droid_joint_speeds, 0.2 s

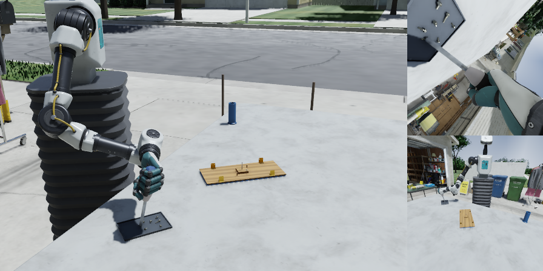R joints -16 33 86 -42 -84 4, 220 -621 157, -60 -80 -6, 76 -54 -35, 0, tips 36 63 103, 20 36 69, 5 34 69, -9 31 64, -22 30 62. Torso joints 430. Base. Camera 341 -1617 692, 7 93 -35, 100 -8 -1

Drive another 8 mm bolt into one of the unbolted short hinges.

[-0.18, 0.05, 0.15, 0.02, 0.06, 0.05, 1.00, 0.000, 0.000, 0.000, 0.000, 0.000, 0.000, 0.000, 0.000, 0.000, 0.000, 0.000, 0.000, 0.000, 0.000, 0.000, 0.000, 0.000, 0.000, 0.00]
